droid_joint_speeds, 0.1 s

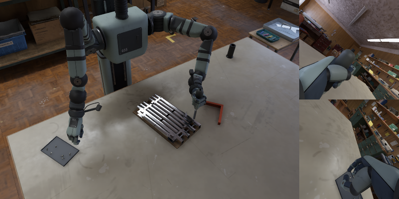R joints 146 15 -23 122 10 14 15, 439 -436 82, -2 -2 -100, 73 -68 0, 4, tips 15 28 91, 15 52 92, 5 36 62, -9 34 55. L joints 94 34 41 96 -56 22 -5, 602 42 189, 26 -96 11, -96 -27 -10, 0, tips 31 -55 85, 16 -28 62, 5 -27 61, -8 -24 57. Torso joints 631. Base. Camera 1101 -506 939, -59 38 -71, 54 84 1

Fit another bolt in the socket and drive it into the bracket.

[-0.18, -0.09, 0.09, -0.30, 0.50, -0.57, 1.07, 0.95, 0.000, 0.000, 0.000, 0.000, 0.000, 0.000, 0.000, 0.000, 0.000, 0.000, 0.000, 0.000, 0.00, 0.00, 0.00, 0.01, 0.00, 0.00, -0.01, 1.00, 0.000, 0.000, 0.000, 0.000, 0.000, 0.000, 0.000, 0.000, 0.000, 0.000, 0.000, 0.000, 0.000, 0.000, 0.000, 0.00]
